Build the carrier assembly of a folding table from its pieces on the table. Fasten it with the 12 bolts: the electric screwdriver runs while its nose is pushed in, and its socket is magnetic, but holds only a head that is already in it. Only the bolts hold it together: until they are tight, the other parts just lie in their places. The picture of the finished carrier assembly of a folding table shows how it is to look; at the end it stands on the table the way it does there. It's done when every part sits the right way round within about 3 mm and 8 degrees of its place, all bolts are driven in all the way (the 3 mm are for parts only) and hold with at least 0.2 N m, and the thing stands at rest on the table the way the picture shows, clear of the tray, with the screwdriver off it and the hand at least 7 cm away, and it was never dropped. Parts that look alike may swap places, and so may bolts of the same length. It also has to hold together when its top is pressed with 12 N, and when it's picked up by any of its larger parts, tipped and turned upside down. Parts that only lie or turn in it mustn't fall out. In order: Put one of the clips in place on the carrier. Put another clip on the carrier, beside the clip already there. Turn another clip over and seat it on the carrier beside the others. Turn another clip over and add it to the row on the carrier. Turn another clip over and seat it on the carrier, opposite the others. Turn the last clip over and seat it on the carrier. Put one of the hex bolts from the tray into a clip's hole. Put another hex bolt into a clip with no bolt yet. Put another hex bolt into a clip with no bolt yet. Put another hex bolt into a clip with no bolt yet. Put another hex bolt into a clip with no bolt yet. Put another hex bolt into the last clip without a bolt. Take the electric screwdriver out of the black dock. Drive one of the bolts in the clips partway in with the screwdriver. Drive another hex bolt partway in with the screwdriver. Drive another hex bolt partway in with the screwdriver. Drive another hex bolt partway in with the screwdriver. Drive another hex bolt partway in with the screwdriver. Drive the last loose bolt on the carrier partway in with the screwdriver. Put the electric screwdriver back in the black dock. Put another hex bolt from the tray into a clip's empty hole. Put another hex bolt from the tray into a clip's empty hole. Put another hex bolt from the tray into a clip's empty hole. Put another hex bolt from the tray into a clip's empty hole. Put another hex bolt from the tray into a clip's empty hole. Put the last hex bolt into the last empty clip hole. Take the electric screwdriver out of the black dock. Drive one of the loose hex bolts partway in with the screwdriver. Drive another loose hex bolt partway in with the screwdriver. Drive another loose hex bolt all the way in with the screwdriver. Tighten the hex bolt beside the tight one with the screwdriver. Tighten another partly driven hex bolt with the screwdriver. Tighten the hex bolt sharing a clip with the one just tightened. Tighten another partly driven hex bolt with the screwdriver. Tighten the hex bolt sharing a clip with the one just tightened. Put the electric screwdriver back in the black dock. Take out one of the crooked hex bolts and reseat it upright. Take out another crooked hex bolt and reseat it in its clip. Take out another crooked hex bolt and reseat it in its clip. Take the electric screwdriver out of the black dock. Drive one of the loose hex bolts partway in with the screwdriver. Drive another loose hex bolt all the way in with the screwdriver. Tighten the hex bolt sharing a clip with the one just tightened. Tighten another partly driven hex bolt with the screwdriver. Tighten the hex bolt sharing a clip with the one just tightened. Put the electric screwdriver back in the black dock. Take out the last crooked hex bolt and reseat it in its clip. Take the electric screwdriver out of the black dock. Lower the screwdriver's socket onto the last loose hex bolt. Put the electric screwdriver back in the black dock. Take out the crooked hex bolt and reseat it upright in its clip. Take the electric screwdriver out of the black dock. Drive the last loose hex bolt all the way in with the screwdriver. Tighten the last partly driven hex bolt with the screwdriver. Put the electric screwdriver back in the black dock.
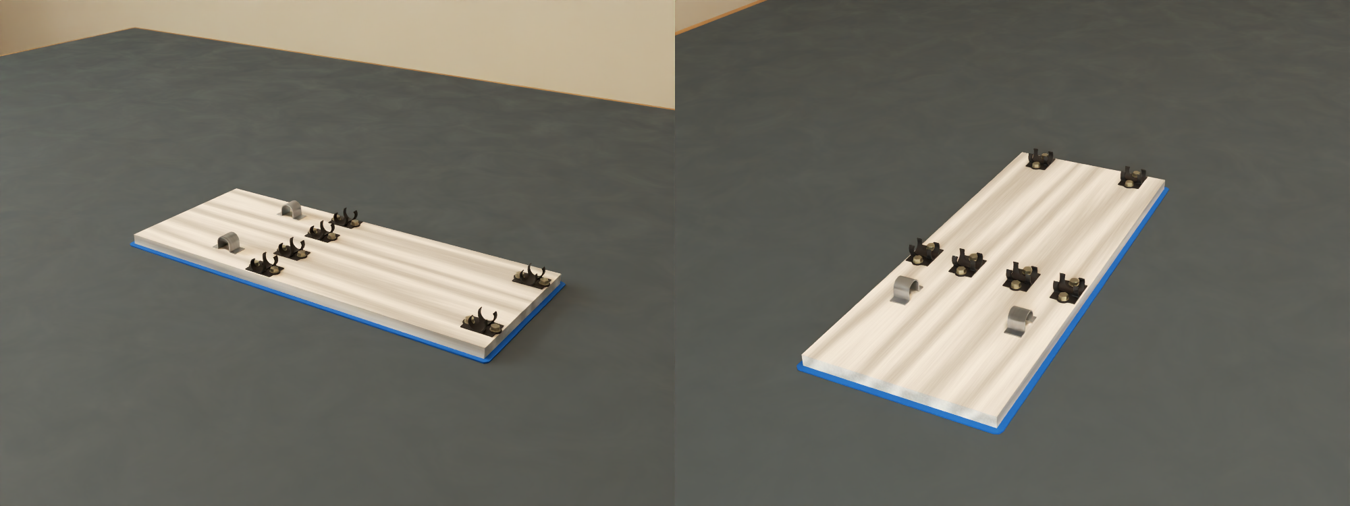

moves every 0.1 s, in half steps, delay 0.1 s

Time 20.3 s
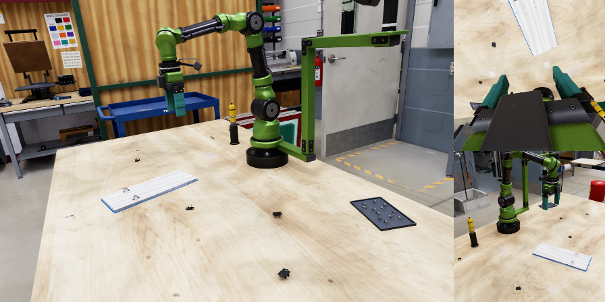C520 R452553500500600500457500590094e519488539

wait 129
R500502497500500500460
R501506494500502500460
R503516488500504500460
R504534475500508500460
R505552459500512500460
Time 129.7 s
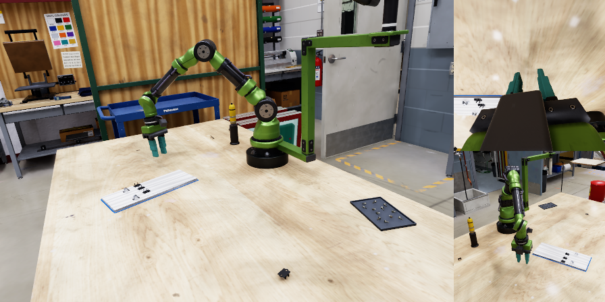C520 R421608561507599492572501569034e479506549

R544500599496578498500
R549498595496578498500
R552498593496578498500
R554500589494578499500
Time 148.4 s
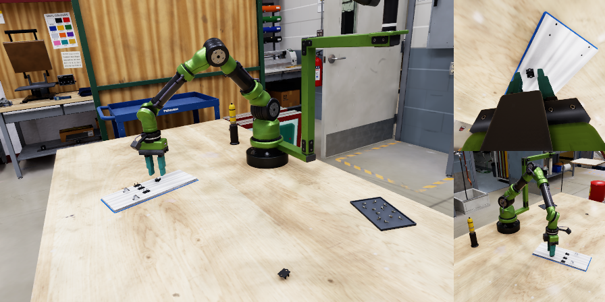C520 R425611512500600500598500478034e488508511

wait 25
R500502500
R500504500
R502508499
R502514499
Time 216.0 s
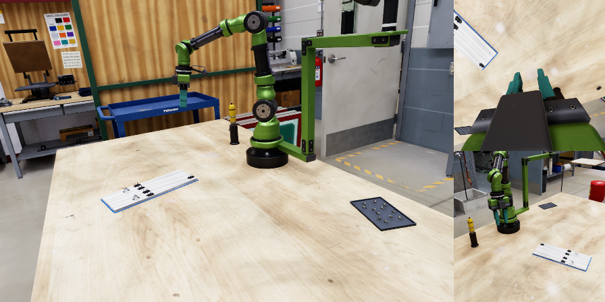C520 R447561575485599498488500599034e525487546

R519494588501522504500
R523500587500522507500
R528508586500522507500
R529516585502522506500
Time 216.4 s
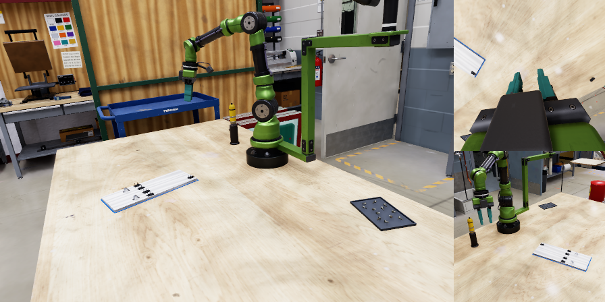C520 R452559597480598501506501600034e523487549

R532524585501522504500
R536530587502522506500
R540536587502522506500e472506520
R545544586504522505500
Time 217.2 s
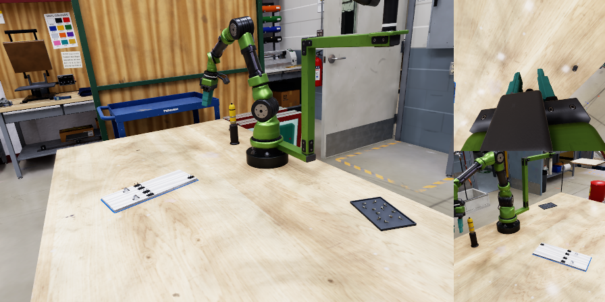C520 R469576634474596510537501593034e508492561

R559570588504522505500e425546557
R559572588504522505500e422560566
R560576587504522505500e428572574
R561576584504522505500e436584578
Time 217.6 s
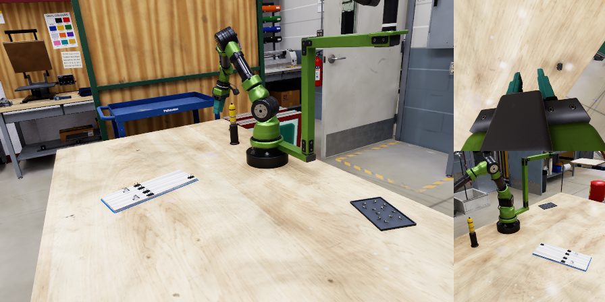C520 R482591652472595516552501586034e492505576

R554570575505518504500e448586572
R542558558505514504500e463578559
R528548539502510503500e472564540
R512540521501506502500e476552525
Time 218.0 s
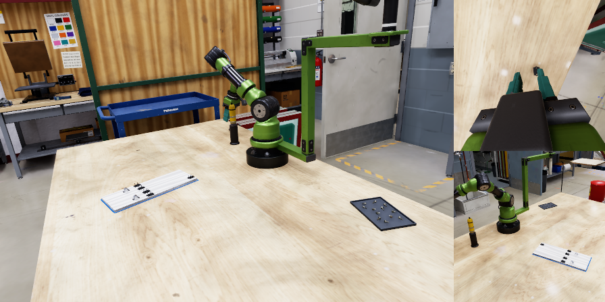C520 R493605667472594522562500579034e483521589

R503530508e478538511
R498520501
R500510500e490516503
hold
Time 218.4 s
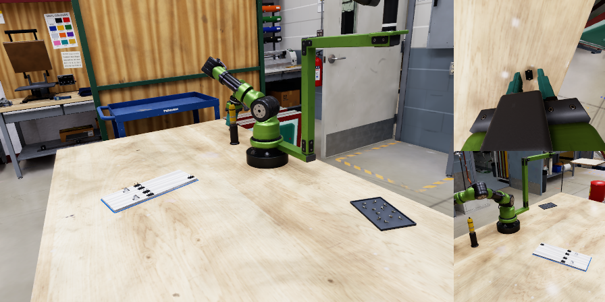C520 R494611669472593522563500578034e480527590

R500502500
hold
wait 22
R500500500501500502500
R499500498502500503500
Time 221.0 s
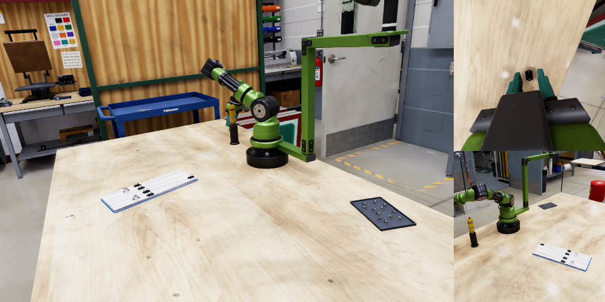C520 R494611669472593523563500578034e479527590

R499502498506502508500
R500504497512504513500
R500504497517504520500
R500504497520506525500
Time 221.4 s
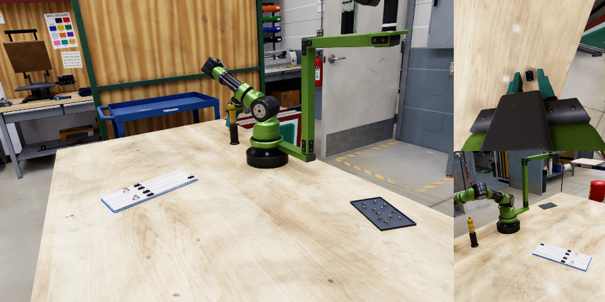C520 R494611668466589529564500576034e481525590

R500506497520506525500
R500504497520504520500
R500506497516504515500
R500508500510502510500
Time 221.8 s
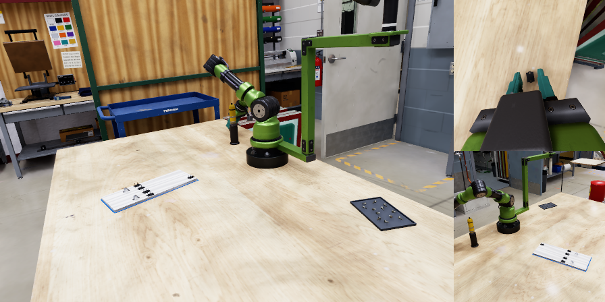C520 R494612668453577543567500574034e482525591

R500514500504500505500
R500518500
R500516500
R500510500
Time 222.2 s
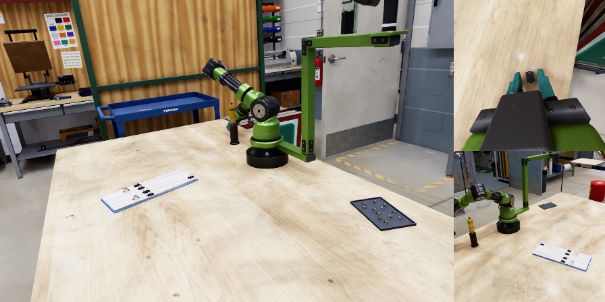C520 R494615668451574545568500574034e480529593

R500506500
R500504500
hold
hold
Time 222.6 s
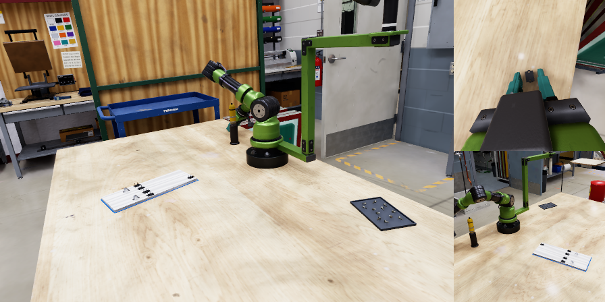C520 R494616668451574545568500574034e480530593

hold
hold
Re486516498
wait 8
R500502500500500500494
hold
hold
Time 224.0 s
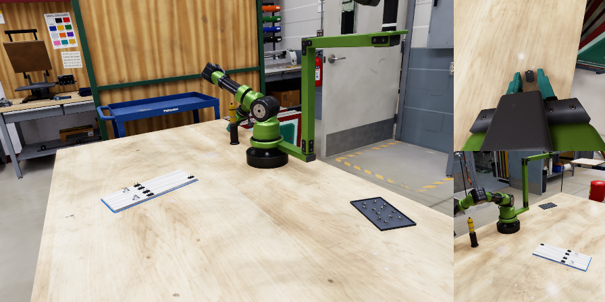C520 R494616668451574545568500574034e479532593

hold
R500502500500500500494
hold
R500502500500500500494
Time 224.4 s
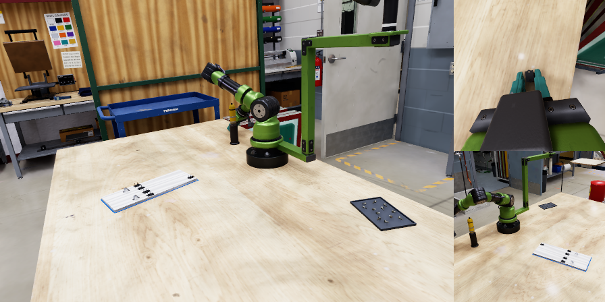C520 R494616668451574545568500574023e479532593

hold
R498502501500500500494
hold
hold
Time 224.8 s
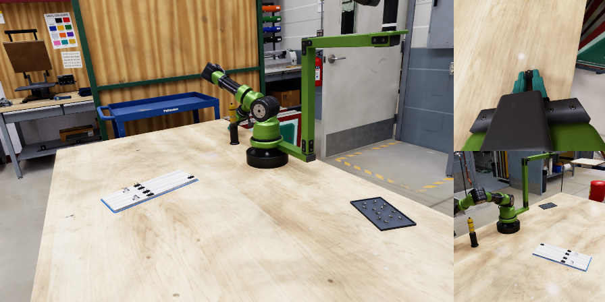C520 R494616668451574545568500574017e479532593

hold
R498502501500500500494
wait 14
R498498501
R500494500e491506494
R500478500
R499462498
R493456493498496497500
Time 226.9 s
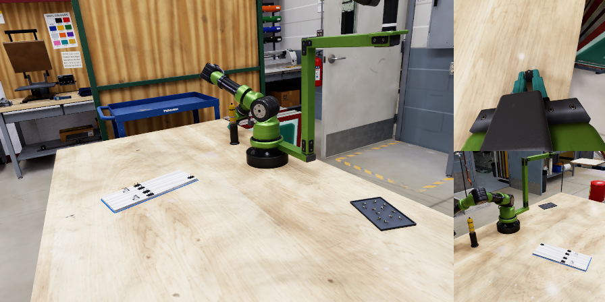C520 R494612667451574545568500574017e478530591

R484464482495488494500
R468476466492476489500
R453488448487466482500e487480465
R439496433485456476500
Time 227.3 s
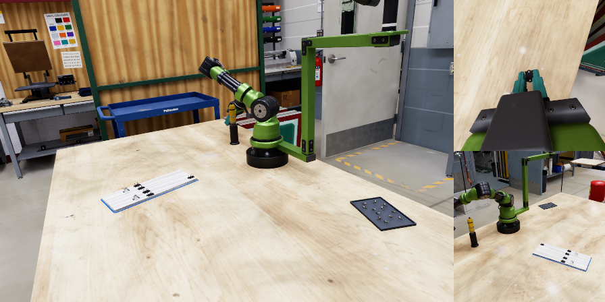C520 R487607660451581533555499584017e477524584

R431502422486450473500
R431502419486448471500e474488440
R431500419489448468500
R434498419494448467500
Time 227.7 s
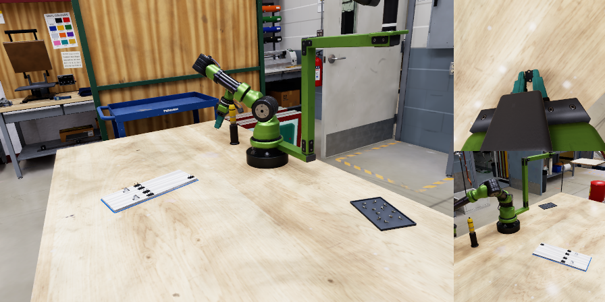C520 R473607643463592508520499598017e471522572

R435498421497446468500e473500428
R437500422499446468500
R437500420502448469500
R440500417507448468500e481508412
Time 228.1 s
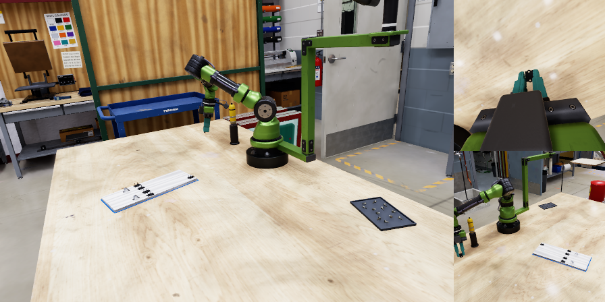C520 R459606626485599497481500598017e466521555

R441498419509448469500
R445500417512448469500
R448500414514448472500e497518401
R451498415518448474500
